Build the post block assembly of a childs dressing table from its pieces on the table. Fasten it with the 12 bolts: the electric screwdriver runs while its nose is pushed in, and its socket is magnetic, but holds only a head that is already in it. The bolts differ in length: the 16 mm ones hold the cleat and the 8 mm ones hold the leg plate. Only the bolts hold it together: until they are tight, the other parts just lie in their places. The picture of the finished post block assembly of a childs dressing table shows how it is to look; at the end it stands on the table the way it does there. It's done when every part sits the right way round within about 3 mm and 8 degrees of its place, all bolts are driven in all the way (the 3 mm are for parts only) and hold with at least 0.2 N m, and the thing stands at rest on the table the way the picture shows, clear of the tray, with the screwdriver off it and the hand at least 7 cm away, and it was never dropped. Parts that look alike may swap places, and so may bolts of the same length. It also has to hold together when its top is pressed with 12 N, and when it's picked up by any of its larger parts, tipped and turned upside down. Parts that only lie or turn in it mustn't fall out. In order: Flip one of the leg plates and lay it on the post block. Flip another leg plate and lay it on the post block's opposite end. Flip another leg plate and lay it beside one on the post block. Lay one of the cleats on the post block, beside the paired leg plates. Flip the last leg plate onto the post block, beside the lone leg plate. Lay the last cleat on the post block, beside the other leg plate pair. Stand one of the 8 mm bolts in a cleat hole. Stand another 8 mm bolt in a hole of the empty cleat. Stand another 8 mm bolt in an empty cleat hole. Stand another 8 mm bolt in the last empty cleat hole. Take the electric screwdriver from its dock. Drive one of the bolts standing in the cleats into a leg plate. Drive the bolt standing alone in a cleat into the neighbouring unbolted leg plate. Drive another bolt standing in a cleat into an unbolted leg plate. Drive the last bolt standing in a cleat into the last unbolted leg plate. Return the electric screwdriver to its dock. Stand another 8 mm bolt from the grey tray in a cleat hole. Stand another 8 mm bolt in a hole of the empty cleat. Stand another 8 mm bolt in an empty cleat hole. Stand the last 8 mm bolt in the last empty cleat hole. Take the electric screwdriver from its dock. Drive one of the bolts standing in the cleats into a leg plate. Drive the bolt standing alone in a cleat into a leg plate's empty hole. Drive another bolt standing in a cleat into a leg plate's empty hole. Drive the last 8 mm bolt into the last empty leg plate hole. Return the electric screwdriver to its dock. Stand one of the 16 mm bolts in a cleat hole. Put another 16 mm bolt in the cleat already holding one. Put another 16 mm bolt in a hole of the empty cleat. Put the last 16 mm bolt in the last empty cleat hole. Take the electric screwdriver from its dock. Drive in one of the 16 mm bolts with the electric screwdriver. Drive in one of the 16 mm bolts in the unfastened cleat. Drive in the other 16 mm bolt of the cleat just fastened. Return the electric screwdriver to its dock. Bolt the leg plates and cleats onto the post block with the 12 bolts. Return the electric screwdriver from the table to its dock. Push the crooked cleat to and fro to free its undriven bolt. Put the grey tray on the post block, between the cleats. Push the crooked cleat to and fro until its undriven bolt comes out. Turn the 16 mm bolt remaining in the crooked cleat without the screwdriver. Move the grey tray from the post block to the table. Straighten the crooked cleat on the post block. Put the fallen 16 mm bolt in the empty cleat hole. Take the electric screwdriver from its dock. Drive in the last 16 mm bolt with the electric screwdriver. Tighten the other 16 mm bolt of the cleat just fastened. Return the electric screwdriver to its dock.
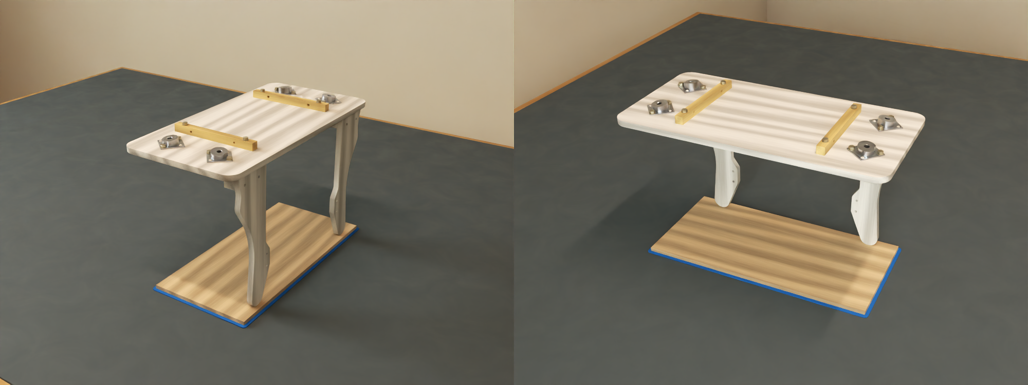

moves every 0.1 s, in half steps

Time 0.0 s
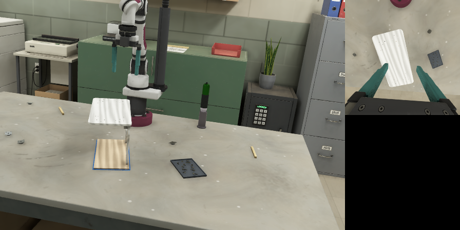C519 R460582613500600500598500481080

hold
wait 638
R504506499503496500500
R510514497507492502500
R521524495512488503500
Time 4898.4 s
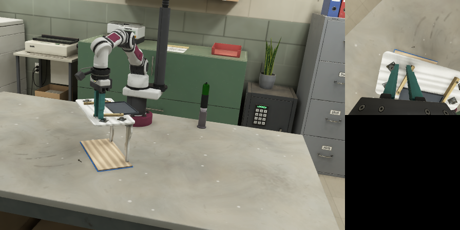C519 R442617576499600501439499579020

hold
hold
hold
hold
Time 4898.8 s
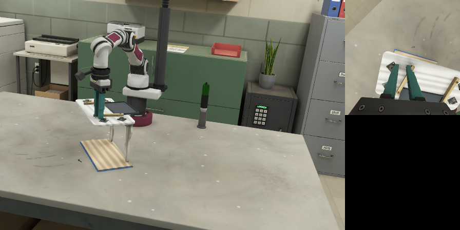C519 R442617576499600501439499579020

hold
hold
hold
hold
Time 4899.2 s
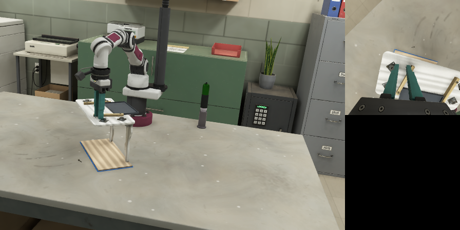C519 R442617576499600501439499579020

hold
R500500500
hold
hold
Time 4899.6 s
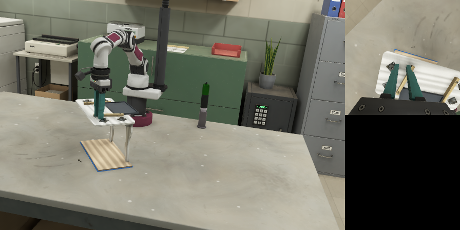C519 R442617576499600501439499579020

hold
hold
hold
hold
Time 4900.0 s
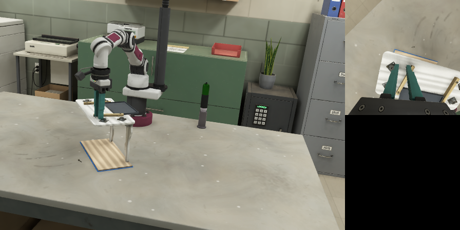C519 R442617576499600501439499579020

hold
hold
hold
hold
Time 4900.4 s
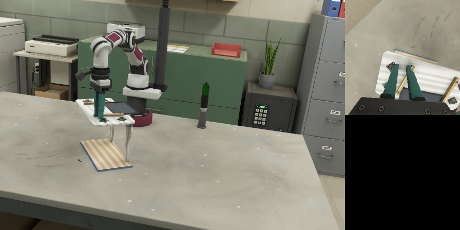C519 R442617576499600501439499579020

hold
hold
hold
hold
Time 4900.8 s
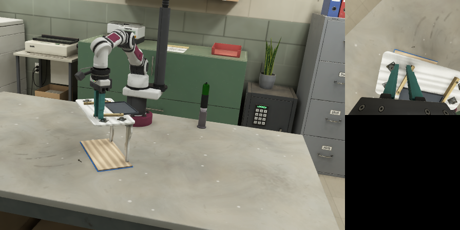C519 R442617576499600501439499579020

hold
hold
hold
hold
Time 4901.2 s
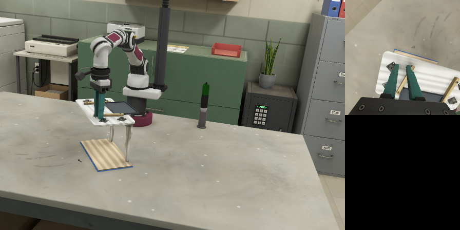C519 R442617576499600501439499579020

hold
hold
hold
hold
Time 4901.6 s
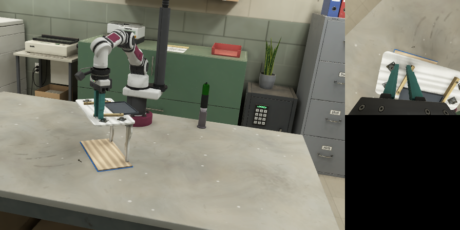C519 R442617576499600501439499579020

hold
hold
hold
hold
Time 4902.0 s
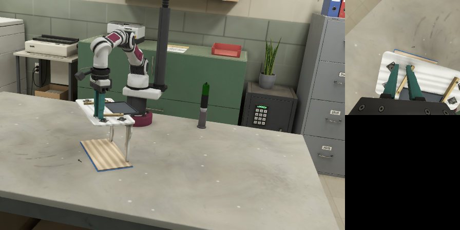C519 R442617576499600501439499579020

hold
hold
hold
hold
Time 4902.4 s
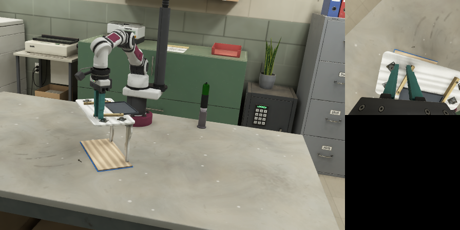C519 R442617576499600501439499579020

hold
hold
hold
hold
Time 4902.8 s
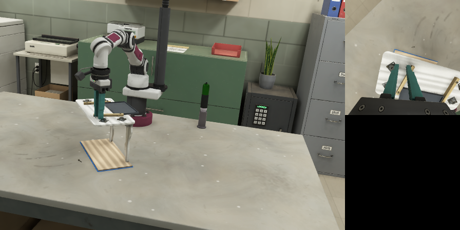C519 R442617576499600501439499579020

hold
hold
hold
hold
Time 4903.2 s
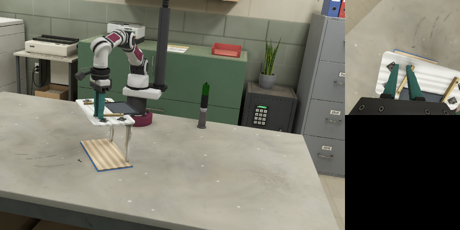C519 R442617576499600501439499579020

hold
hold
hold
hold
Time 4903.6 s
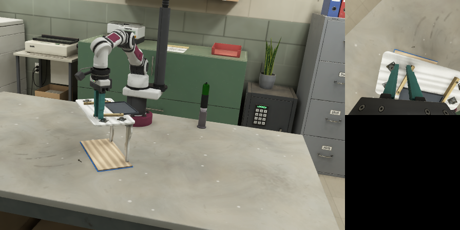C519 R442617576499600501439499579020

hold
hold
hold
hold
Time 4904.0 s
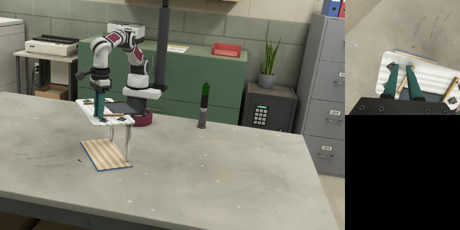C519 R442617576499600501439499579020

hold
hold
hold
hold
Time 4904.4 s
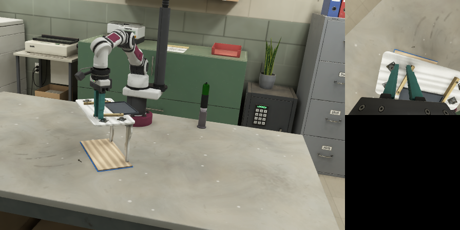C519 R442617576499600501439499579020

hold
hold
hold
hold
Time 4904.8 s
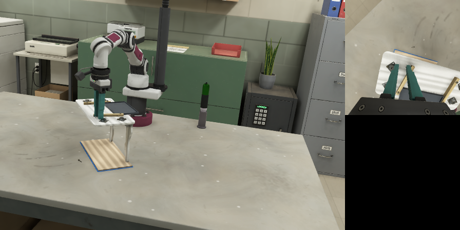C519 R442617576499600501439499579020

hold
hold
hold
hold
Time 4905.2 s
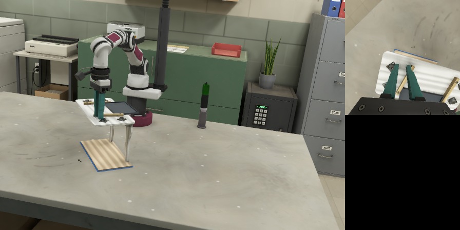C519 R442617576499600501439499579020

hold
hold
hold
hold
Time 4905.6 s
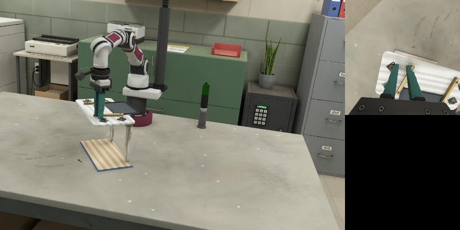C519 R442617576499600501439499579020

hold
hold
hold
hold
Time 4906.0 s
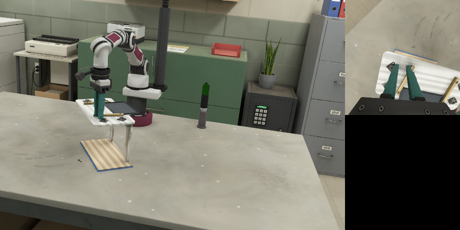C519 R442617576499600501439499579020

hold
hold
hold
hold
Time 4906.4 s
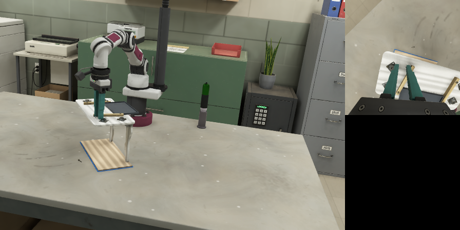C519 R442617576499600501439499579020

hold
hold
hold
hold
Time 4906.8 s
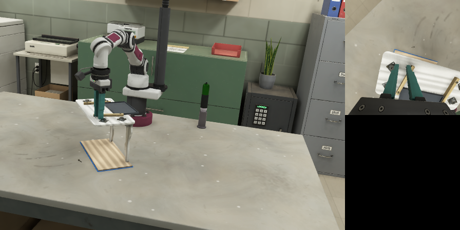C519 R442617576499600501439499579020

hold
hold
hold
hold
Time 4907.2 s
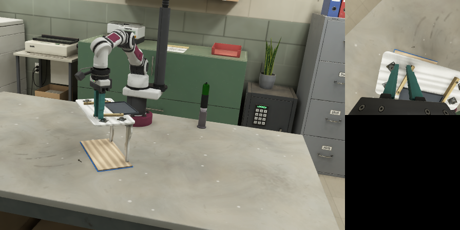C519 R442617576499600501439499579020

hold
hold
hold
hold
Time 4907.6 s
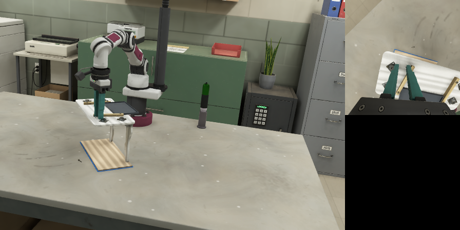C519 R442617576499600501439499579020

hold
hold
hold
hold
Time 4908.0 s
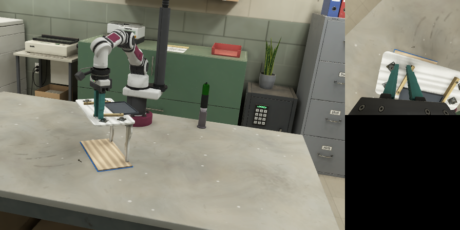C519 R442617576499600501439499579020

hold
hold
hold
hold
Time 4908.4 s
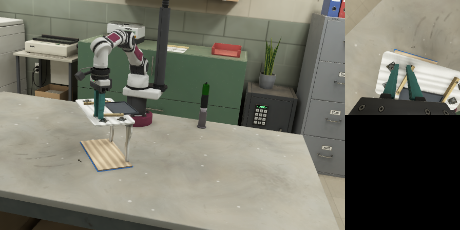C519 R442617576499600501439499579021

hold
hold
hold
hold
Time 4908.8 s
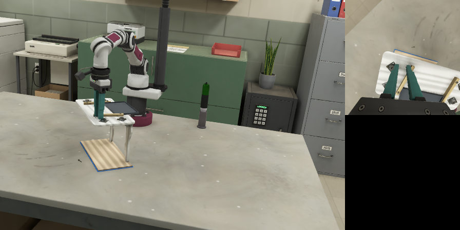C519 R442617576499600501439499579021

hold
hold
hold
hold
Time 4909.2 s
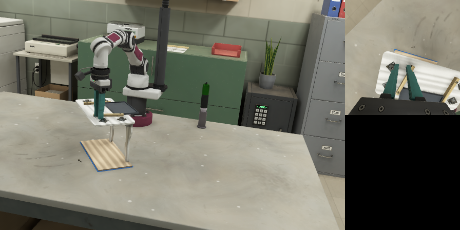C519 R442617576499600501439499579020

hold
hold
hold
hold
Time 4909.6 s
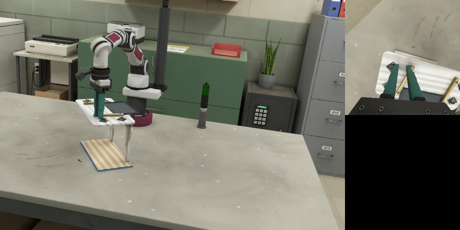C519 R442617576499600501439499579021

hold
hold
hold
hold
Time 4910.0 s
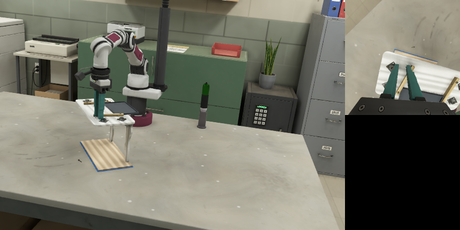C519 R442617576499600501439499579021

hold
hold
hold
hold
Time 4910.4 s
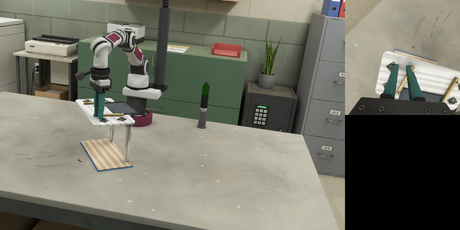C519 R442617576499600501439499579021

hold
hold
hold
hold
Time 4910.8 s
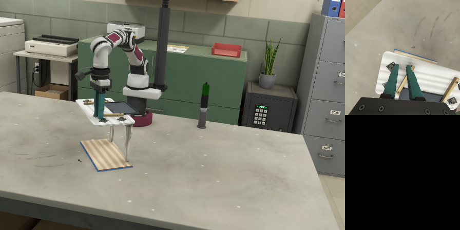C519 R442617576499600501439499579021

hold
hold
hold
hold
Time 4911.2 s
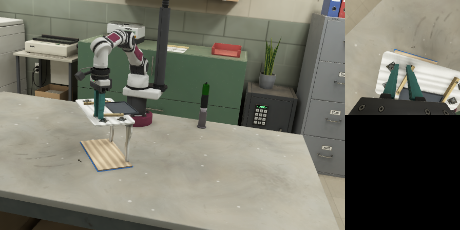C519 R442617576499600501439499579021

hold
hold
hold
hold
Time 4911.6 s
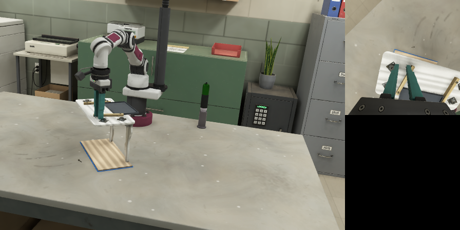C519 R442617576499600501439499579021

hold
hold
hold
hold
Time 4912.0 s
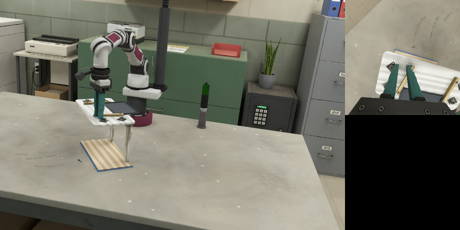C519 R442617576499600501439499579021

hold
hold
hold
hold
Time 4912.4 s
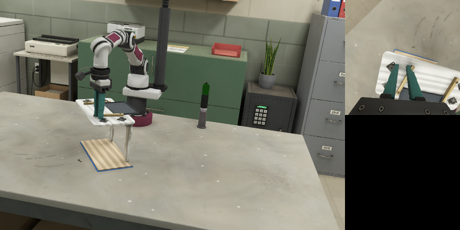C519 R442617576499600501439499579021

hold
hold
hold
hold
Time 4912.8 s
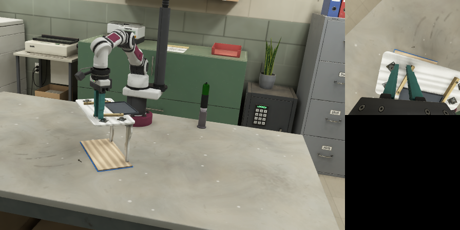C519 R442617576499600501439499579021

hold
hold
hold
hold
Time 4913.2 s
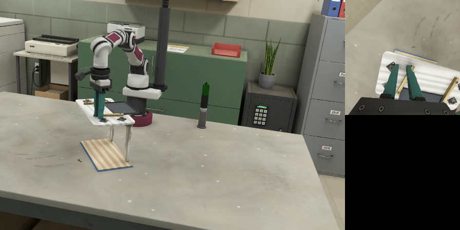C519 R442617576499600501439499579021

hold
hold
hold
hold
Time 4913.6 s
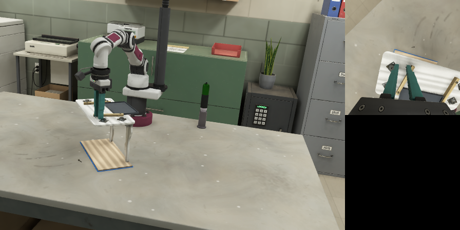C519 R442617576499600501439499579020

hold
hold
hold
hold
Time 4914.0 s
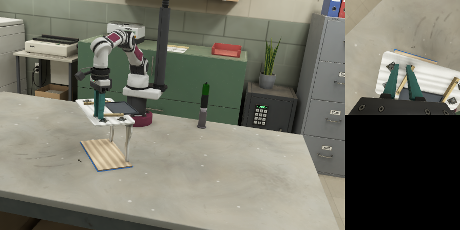C519 R442617576499600501439499579020

hold
hold
hold
hold
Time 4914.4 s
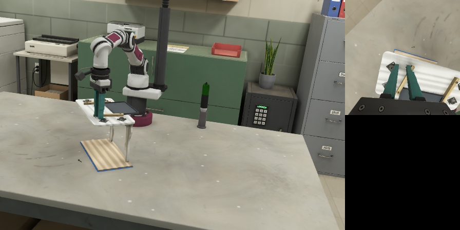C519 R442617576499600501439499579021

hold
hold
hold
hold
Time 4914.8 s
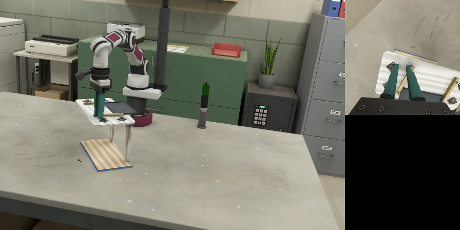C519 R442617576499600501439499579021

hold
hold
hold
hold
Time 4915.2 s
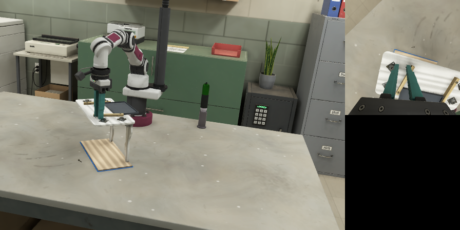C519 R442617576499600501439499579021

hold
hold
hold
hold
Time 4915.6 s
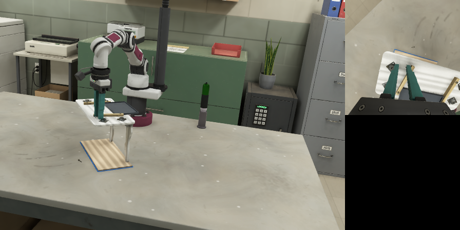C519 R442617576499600501439499579021

hold
hold
hold
hold
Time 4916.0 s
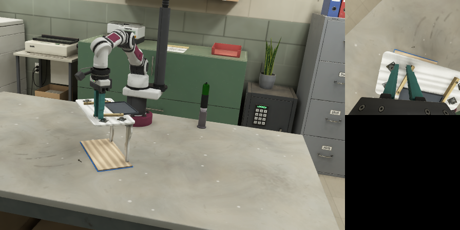C519 R442617576499600501439499579021

hold
hold
hold
hold
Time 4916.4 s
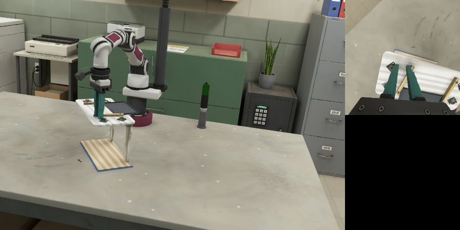C519 R442617576499600501439499579021

hold
hold
hold
hold
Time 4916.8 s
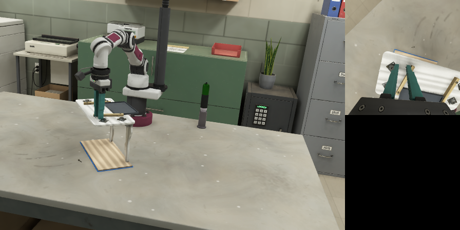C519 R442617576499600501439499579021

hold
hold
hold
hold
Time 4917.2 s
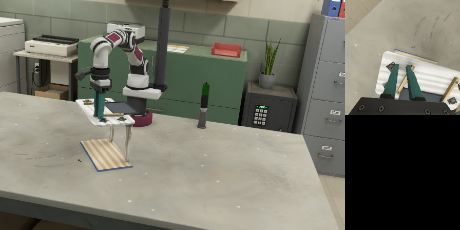C519 R442617576499600501439499579021

hold
hold
hold
hold
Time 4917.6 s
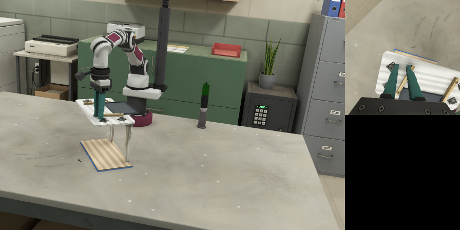C519 R442617576499600501439499579021

hold
hold
hold
hold
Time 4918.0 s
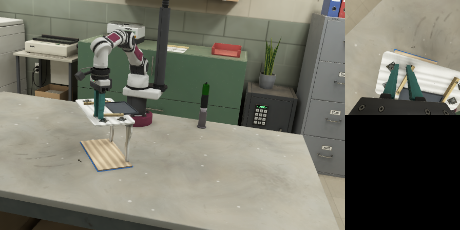C519 R442617576499600501439499579021

hold
hold
hold
hold
